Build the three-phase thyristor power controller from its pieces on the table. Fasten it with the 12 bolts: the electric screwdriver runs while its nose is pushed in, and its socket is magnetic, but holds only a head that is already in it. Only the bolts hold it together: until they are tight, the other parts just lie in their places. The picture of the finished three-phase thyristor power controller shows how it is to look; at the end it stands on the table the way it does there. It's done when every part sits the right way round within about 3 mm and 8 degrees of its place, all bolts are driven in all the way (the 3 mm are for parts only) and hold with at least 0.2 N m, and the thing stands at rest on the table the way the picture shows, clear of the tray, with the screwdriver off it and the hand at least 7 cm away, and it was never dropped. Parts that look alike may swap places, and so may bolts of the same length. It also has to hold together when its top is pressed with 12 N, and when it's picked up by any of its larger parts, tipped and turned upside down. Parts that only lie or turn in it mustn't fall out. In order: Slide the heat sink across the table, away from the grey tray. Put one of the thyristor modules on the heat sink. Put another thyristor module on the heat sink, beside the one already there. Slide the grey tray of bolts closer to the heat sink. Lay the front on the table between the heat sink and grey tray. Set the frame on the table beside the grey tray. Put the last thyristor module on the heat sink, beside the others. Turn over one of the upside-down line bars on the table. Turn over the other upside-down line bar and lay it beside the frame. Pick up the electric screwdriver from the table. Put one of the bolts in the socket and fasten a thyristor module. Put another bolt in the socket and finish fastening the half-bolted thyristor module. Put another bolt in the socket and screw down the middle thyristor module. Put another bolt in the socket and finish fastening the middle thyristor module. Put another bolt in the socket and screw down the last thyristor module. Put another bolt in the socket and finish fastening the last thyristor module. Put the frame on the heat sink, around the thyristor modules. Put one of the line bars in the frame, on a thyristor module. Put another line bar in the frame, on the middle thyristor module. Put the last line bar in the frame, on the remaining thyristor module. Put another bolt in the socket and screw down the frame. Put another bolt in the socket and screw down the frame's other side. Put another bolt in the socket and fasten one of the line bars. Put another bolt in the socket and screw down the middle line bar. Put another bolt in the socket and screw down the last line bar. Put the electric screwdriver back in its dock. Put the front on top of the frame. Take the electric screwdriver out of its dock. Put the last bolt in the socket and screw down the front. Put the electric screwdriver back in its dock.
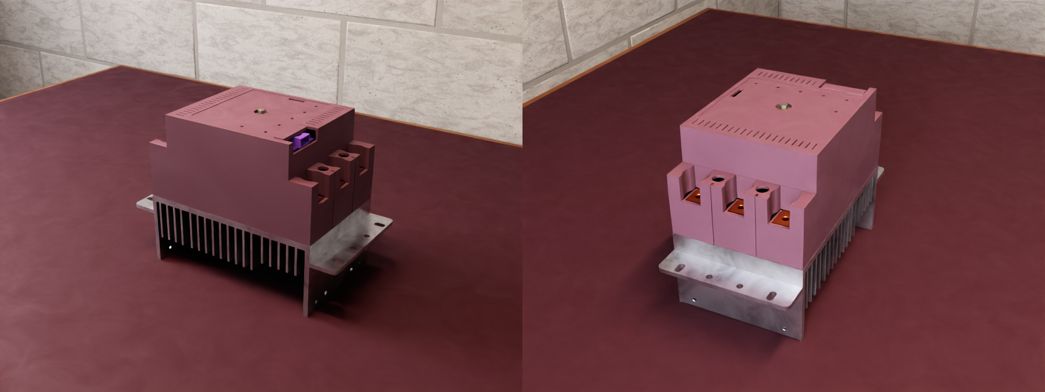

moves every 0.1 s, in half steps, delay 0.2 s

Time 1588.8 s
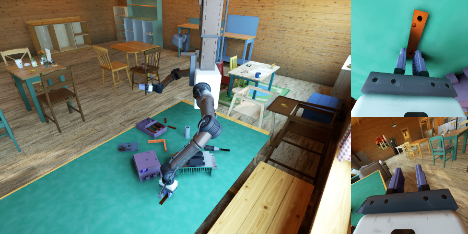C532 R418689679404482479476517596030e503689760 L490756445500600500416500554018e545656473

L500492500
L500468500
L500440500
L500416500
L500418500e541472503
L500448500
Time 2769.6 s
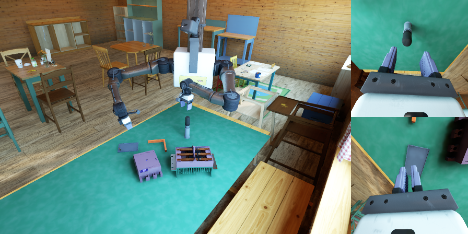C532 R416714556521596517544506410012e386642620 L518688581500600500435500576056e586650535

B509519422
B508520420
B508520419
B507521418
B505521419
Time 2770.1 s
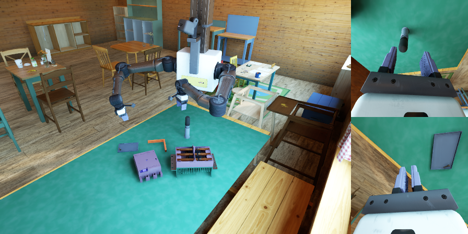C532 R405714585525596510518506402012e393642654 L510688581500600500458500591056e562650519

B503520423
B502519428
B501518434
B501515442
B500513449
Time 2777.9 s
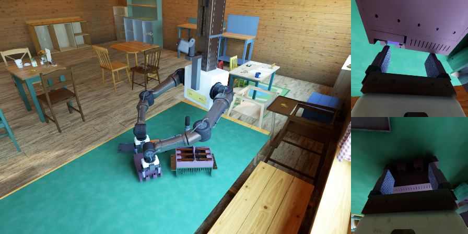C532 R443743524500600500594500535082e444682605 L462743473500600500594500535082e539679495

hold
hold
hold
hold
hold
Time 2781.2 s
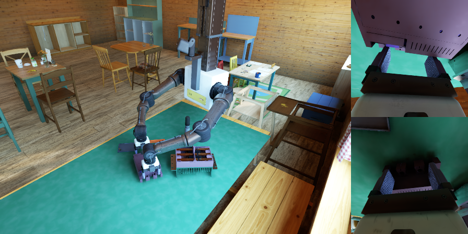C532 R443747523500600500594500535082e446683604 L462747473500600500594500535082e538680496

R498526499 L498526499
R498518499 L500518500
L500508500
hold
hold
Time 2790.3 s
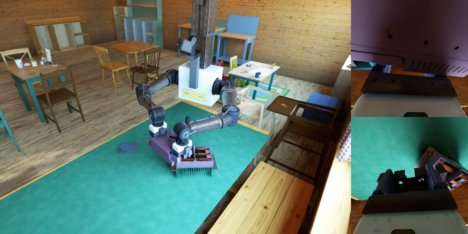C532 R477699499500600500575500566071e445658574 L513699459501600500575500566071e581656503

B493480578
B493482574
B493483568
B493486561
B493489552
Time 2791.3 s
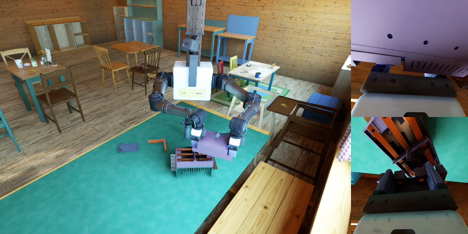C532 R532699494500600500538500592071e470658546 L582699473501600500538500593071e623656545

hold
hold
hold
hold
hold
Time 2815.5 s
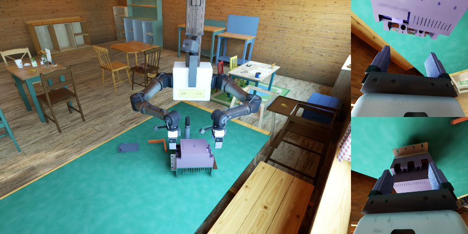C532 R495702494500600500497500600082e438661552 L562702496500600500496500600082e625661547

L468488570
L463488586500500500500e512492505
L459490593
L461492595500498500500
L461498595
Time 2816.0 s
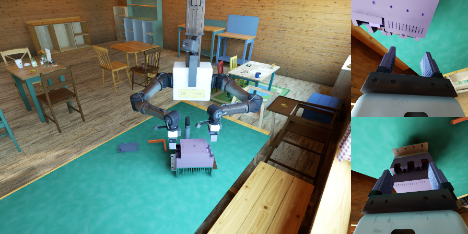C532 R495702494500600500497500600082e438661552 L556699509500600500496500600060e627660548

L459500593
L457500592
L459502590502498501500
L457506592e469500487
Re500498500 L455510592
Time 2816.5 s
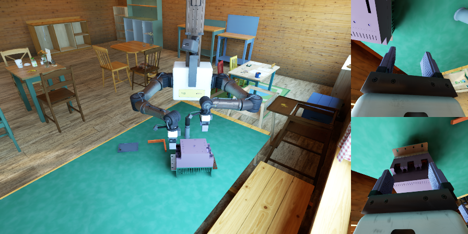C532 R495702494500600500497500600082e438661552 L545698534500600499495501600060e626660548

L455512592e450506485
R500496500 L457512589
L459522590
L463518592502498501500
L464522590
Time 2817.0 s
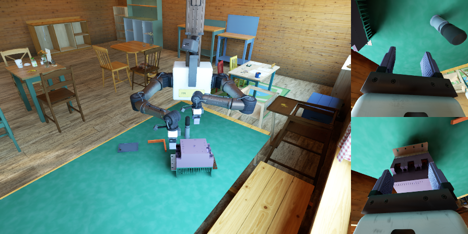C532 R495702494500600500497500600082e438661552 L534701557500600499494501600060e615662544

L464524584
L468524573
L478518552
L490512528
hold
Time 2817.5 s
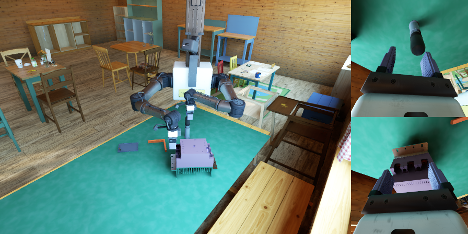C532 R495702494500600500497500600082e438661552 L525707580500600500493500600060e597666542

L500500500
hold
hold
hold
hold
hold
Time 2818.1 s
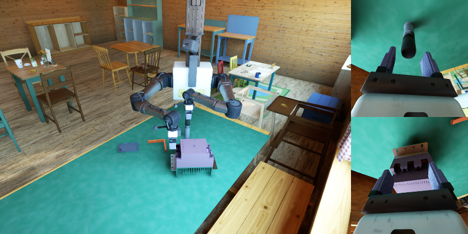C532 R495702494500600500497500600082e438661552 L523708583499600500493500600060e594668542

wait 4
L500508500
L500520500
L498534499
L498546499501498498500
L498550499
L500548497
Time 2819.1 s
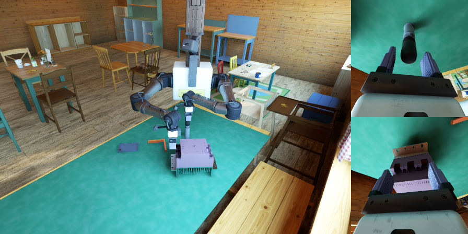C532 R495702494500600500497500600082e438661552 L523713583500600500493500600060e594670542

L500538497
L498528499
L498516499
L498506499
hold
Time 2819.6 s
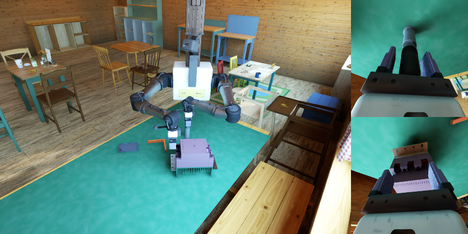C532 R495702494500600500497500600082e438661552 L523723583500600501492499600060e595677543

L500504500498500499460
L500504500498500499460
L500504500500500500460
L500504500500500500460
L502504501501500498460
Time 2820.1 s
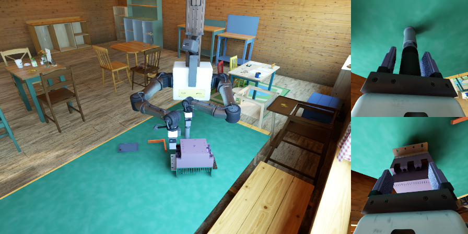C532 R495702494500600500497500600082e438661552 L523724583500600500492500600053e594677543

L502504501501500498460
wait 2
L501500498
L500486500
L500468500
L501452498
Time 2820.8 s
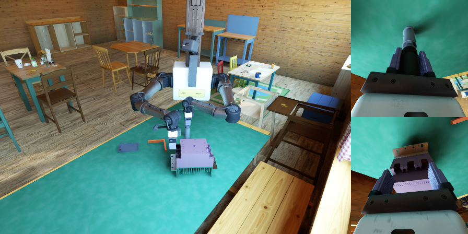C532 R495702494500600500497500600082e438661552 L523724583501600501492499600037e594677543

L501444498
L500438500
L499434502
L499432502
L500434500
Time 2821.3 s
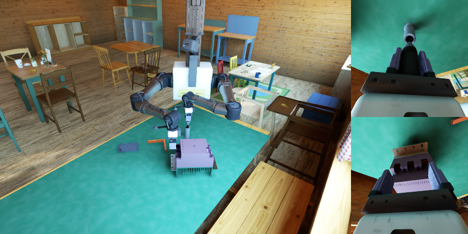C532 R495702494500600500497500600082e438661552 L523712583501600501492499600037e593670542

L500446500
L500460500
L498478499
L498490499
hold
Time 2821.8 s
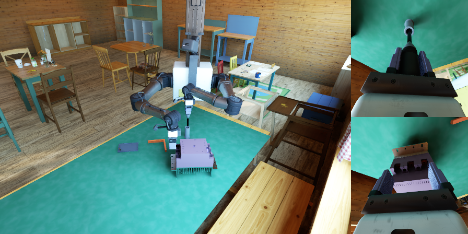C532 R495702494500600500497500600082e438661552 L523697583501600501492499600037e592660541

hold
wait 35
R497500497500502500460
R484504492502516501460
R469508484502532501460
R451514478499550502500
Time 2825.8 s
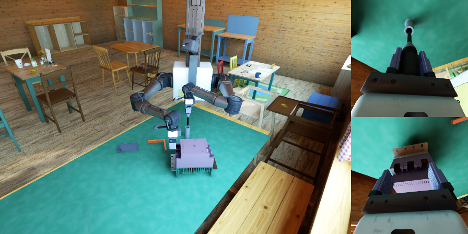C532 R495702494500600500497500600082e438661552 L523696583501600501492499600037e592660541

R438518475499564502460
R430524475500570500460
R427524478500570500460
R426524486499570502460e473506514
R422524490500570503467
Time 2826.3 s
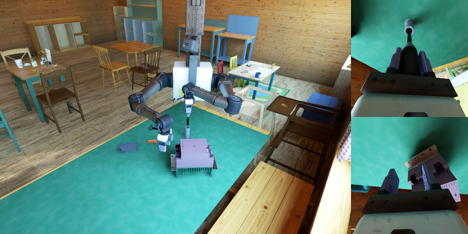C532 R482706488500600501543499590052e434663554 L523696583501600501492499600037e592660541

R423526493500568500500
R422530497500570500500
R422526503499570502500
R421526507500570503500
R423526511500570503500e460508526
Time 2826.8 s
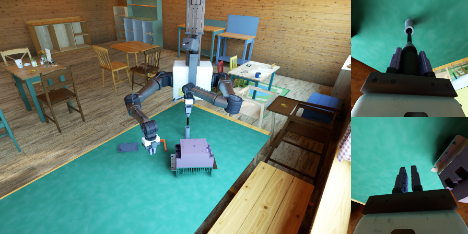C532 R462713485500600501588500547010e427667559 L523696583501600501492499600037e592659541

R428524518499568502500
R428524524499568502500 L500498500
R427522525499570502500
R430526528500570503500
R432526532502570501500e461506538
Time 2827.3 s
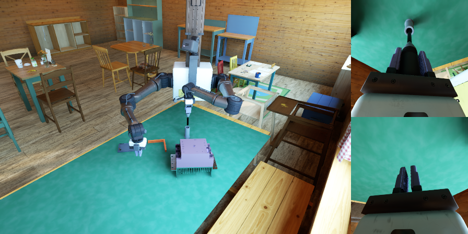C532 R442719489499600501599502485010e416670566 L523696583501600501492499600037e592660541

R434524536500570500500
R433524540499570502500
R438524547500570503500
R442524551500570503500
R444524552499570502500
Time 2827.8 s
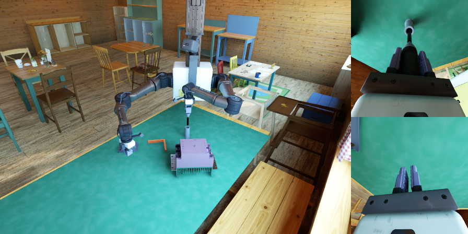C532 R423726498498600502570503429010e405672576 L523696583501600501492499600037e592660541

R445524553497570503500
R449524559500570503500e461496556
R453524563500568503500
R455522567500570503500
R460524571499570502500
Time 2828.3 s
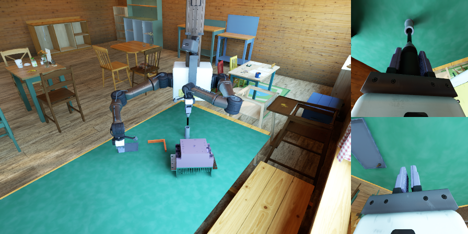C532 R409732513497600503514503401010e395674590 L523696583501600501492499600037e592660541

R464526572499570502500
R467526571499570504500
R473526574499570504500
R480528574499568502500
R486524567499558502500e483482551
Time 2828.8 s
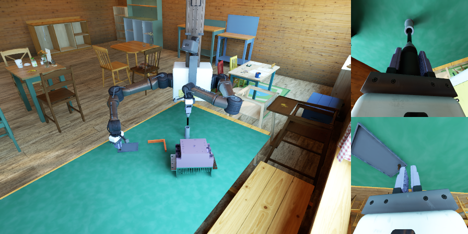C532 R398739531497600504452502412010e387673607 L523696583501600501492499600037e592660541

R489516551499544502500
R494506526500524500500
hold
hold
R501500498
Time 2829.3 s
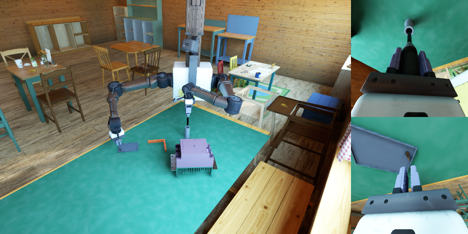C532 R395744546496600504419499442010e383669619 L523696583501600501492499600037e592660541

hold
hold
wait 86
R501500498508502506506
R504500495526502519500
R509500489541502529500
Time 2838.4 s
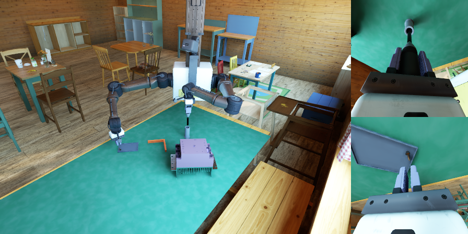C532 R395744546497600505418500442010e383669619 L523696583501600501492499600037e592660541

R513500485549502535500
R512498489543502533500
R507498495524502518500
hold
R496500502502500501500
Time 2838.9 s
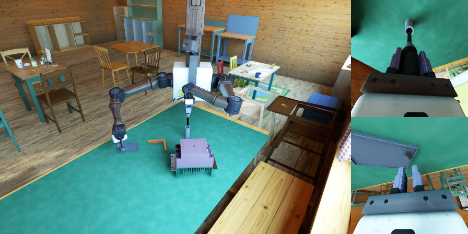C532 R397744544475590536417499444016e389676602 L523696583501600501492499600037e592660541

hold
hold
hold
hold
R500500500
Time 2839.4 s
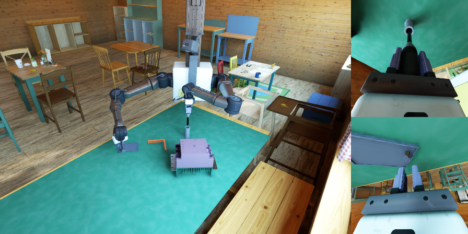C532 R397743544473588539417499444016e390676600 L523696583501600501492499600037e592660541

hold
hold
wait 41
R500502500
R500514500
R498528499
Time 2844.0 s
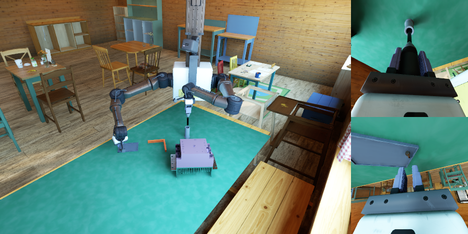C532 R397743544473588539417499444016e390676600 L523696583501600501492499600037e592660541

R499534502
R500532500
R500524500
R498518499
R498514499
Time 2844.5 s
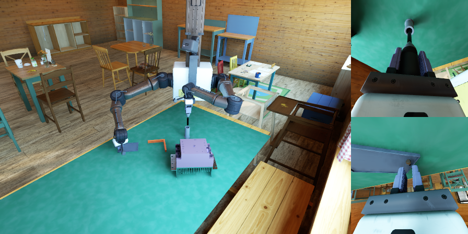C532 R397750544473588539417499444016e391679599 L523696583501600501492499600037e592660541

R501512498
R501508498
hold
hold
R500502500500500500484
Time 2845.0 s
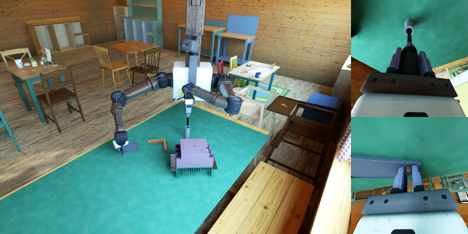C532 R397753544473588539417499444016e392680598 L523696583501600501492499600037e592660541

hold
hold
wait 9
R502500501
R500488500
R500478500501498498500
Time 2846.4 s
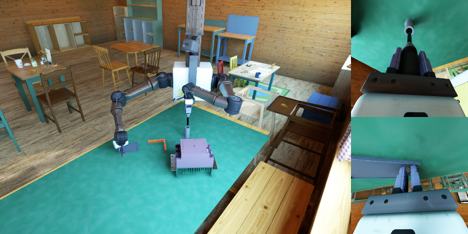C532 R397753544473588539417499444011e392680598 L523696583501600501492499600037e592660541

R504474501500488500500
R510480503500474500500e492482509
R518490510500456500500
R522500511500444500500
R525506510500444500500
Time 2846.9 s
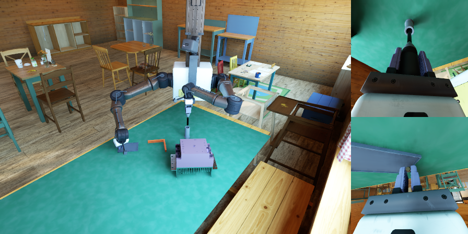C532 R398749544470588537421499439011e391678600 L523696583501600501492499600037e592660541

R521506509500454500500
R512512505500472500500
R504516501
R503520500501498498500
R500518500
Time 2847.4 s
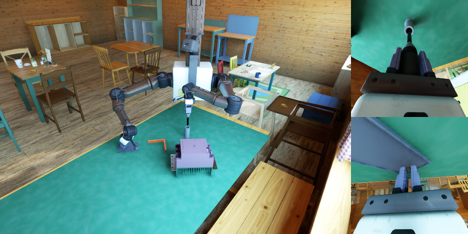C532 R403749546457588521454499411011e389677604 L523696583501600501492499600037e592660541

R500512500500500500500
R500504500499500502514
R500502500500500500506
R500502500500500500500
hold
